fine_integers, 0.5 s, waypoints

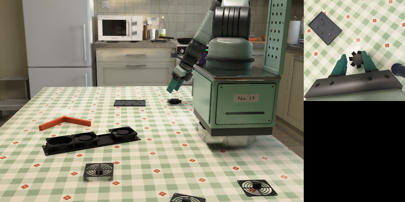R 118 -448 76, 38 -33 -87, -65 -76 1, 47. Camera 362 1009 400, -10 -96 -25, -100 10 1
11764,-44770,7553,26908,-9917,7169,4655

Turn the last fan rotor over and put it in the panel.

11817,-44773,6719,26919,-9868,7202,8155
